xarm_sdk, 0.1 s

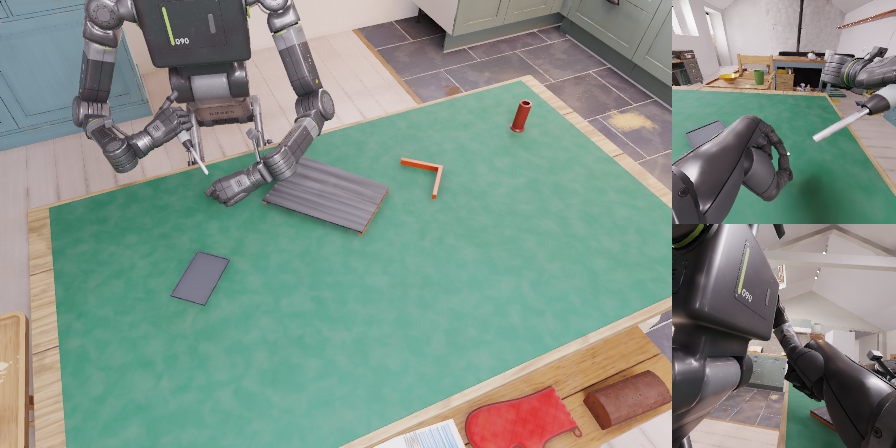R 193 -65 940, -70 56 -44, 2 64 77, 0, tips 56 99 78, 22 38 69, 5 37 69, -11 34 67, -28 42 72. L 415 4 842, -47 -47 -75, -55 82 -17, 0, tips 18 -41 105, 19 -53 107, 6 -45 63, -10 -43 56, -22 -42 51. Base. Camera 1406 170 1826, -64 11 -76, 16 99 1
right.set_servo_cartesian([193.5, -64.7, 940.1, 119.8, -27.2, -143.0])
right.set_gripper_position(0)
right.move_thumb(56.4, 99.3, 78.1)
right.move_index(21.7, 38.2, 68.8)
right.move_middle(4.9, 37.1, 69.4)
right.move_ring(-11.1, 34.0, 66.7)
right.move_little(-28.2, 42.1, 71.7)
left.set_servo_cartesian([415.0, 4.1, 842.3, -167.5, -40.0, -154.2])
left.set_gripper_position(0)
left.move_thumb(17.8, -40.9, 105.3)
left.move_index(19.0, -53.4, 106.9)
left.move_middle(6.4, -45.1, 62.5)
left.move_ring(-10.1, -42.8, 55.7)
left.move_little(-21.8, -41.9, 50.6)
base.move(0.0, 0.0, 0.0)

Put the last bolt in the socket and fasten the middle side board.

right.set_servo_cartesian([193.6, -64.7, 940.5, 120.1, -26.9, -143.1])
right.move_thumb(55.9, 99.6, 77.9)
right.move_index(21.7, 40.3, 64.8)
right.move_middle(5.0, 40.3, 63.9)
right.move_ring(-11.2, 36.3, 62.2)
right.move_little(-28.4, 43.1, 70.3)
left.set_servo_cartesian([414.2, 4.0, 842.5, -167.0, -40.3, -154.7])
left.move_thumb(19.1, -53.8, 97.2)
left.move_index(21.7, -41.8, 99.5)
left.move_middle(6.4, -45.2, 62.5)
left.move_ring(-9.8, -42.6, 55.7)
left.move_little(-21.0, -41.2, 51.3)
base.move(-0.1, -0.1, 0.0)
